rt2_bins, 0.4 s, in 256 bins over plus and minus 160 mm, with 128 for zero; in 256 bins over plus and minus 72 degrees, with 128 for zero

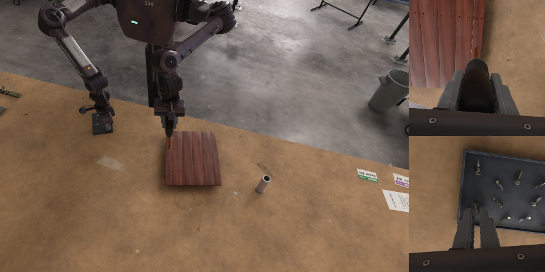R 479 -83 22, 0 0 -100, -74 -67 0, 7. L 584 268 277, 0 0 -100, 27 -96 0, 33. Base. Camera 1228 452 1038, -64 -4 -77, -21 97 12

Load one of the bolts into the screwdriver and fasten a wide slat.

0 128 127 122 128 128 128 235 128 128 128 128 128 128 254 128 128 128
